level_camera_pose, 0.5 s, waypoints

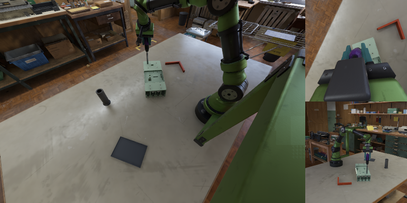R -38 311 693, 4 86 50, 100 0 -9, 32. Camera 536, 0 81 58, 100 0 0
R490578423504586550600500491032

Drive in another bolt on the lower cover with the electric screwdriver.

R492574423504586550600500491000
